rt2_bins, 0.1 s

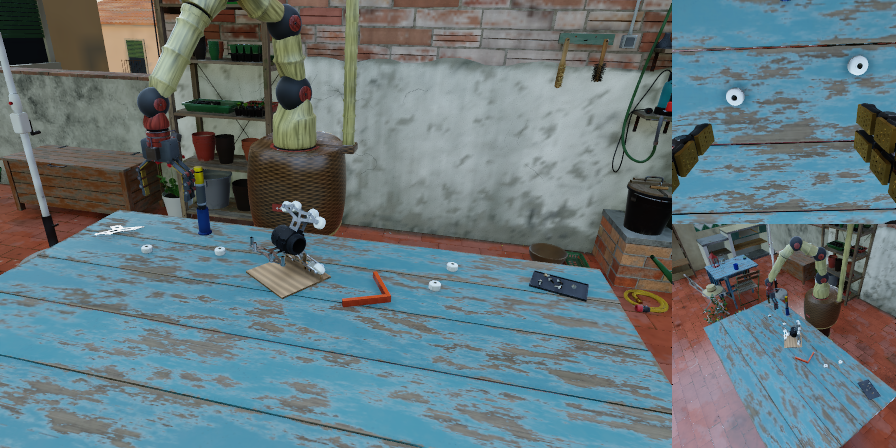R 471 -255 192, -1 0 -100, -1 100 0, 132. Base. Camera 1550 519 664, -89 -21 -41, -24 97 2

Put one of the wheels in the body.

0 128 128 125 128 128 128 0 128 128 128
